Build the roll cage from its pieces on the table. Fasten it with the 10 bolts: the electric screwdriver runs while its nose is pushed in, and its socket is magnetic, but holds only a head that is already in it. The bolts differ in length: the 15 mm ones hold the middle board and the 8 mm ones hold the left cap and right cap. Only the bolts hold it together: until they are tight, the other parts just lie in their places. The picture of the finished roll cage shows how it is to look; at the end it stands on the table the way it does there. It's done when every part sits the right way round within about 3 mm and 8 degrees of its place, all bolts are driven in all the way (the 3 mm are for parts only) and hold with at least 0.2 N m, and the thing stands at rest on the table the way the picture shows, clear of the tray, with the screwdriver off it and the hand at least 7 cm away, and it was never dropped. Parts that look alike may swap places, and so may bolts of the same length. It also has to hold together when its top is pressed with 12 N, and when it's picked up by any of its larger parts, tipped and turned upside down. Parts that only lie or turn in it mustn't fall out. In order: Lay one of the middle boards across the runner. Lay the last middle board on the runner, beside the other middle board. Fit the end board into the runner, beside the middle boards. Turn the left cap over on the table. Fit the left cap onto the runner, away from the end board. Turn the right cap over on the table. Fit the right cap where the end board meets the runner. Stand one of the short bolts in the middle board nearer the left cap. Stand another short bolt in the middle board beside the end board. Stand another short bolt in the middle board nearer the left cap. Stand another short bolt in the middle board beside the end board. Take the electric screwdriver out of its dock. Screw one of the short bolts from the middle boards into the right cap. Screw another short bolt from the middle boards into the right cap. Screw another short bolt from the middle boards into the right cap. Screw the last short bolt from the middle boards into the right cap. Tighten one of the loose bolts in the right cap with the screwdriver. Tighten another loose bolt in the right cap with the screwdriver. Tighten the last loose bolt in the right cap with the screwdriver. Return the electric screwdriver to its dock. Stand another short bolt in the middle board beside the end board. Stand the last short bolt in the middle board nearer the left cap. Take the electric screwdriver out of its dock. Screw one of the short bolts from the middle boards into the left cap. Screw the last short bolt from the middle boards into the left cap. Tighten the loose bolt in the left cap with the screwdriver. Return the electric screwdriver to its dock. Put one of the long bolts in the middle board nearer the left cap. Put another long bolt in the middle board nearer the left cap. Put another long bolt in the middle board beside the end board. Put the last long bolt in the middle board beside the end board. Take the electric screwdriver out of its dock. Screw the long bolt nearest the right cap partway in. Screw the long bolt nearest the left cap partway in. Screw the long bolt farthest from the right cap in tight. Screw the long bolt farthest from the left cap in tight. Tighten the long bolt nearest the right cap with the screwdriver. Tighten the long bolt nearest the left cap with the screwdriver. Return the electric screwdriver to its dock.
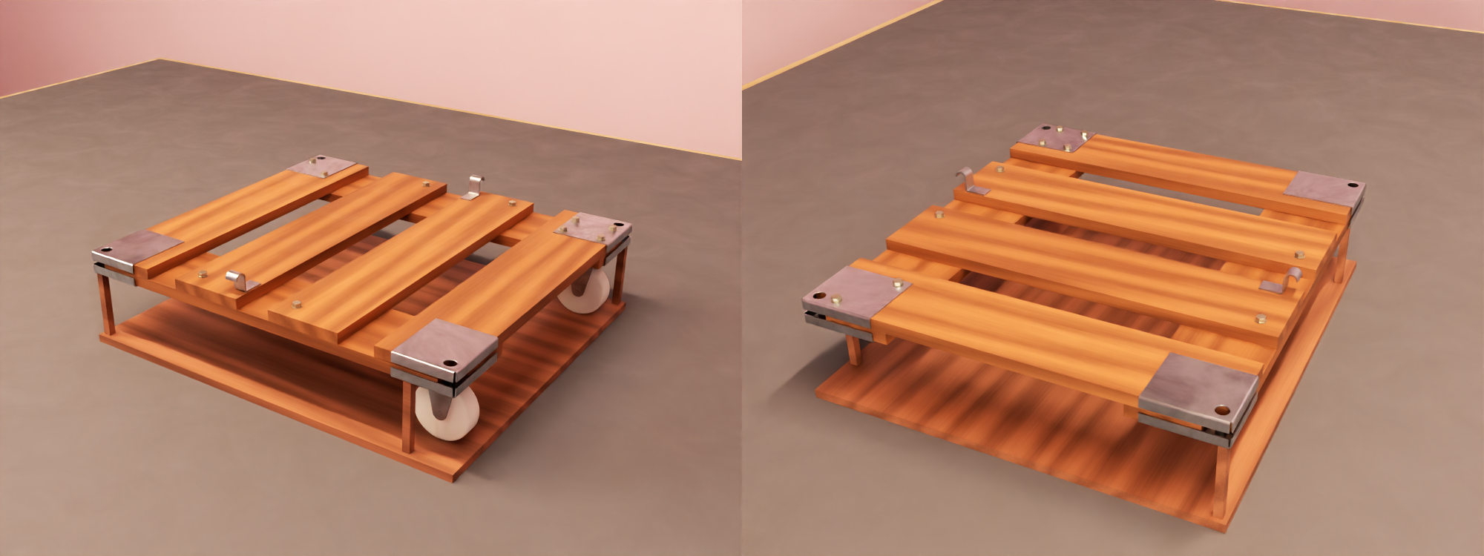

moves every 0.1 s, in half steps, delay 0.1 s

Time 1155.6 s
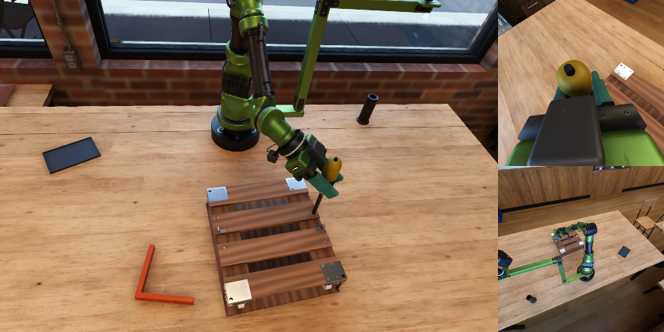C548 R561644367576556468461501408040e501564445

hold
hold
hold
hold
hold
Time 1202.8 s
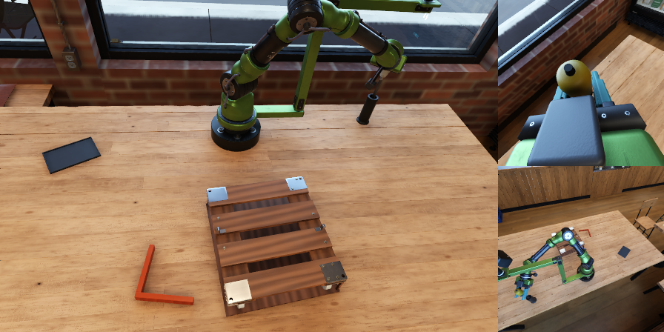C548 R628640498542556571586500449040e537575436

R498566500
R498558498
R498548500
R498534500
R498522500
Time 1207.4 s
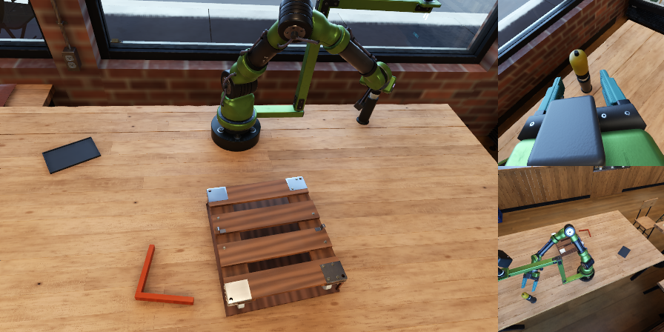C548 R619648484542556571586499449070e530576428

done
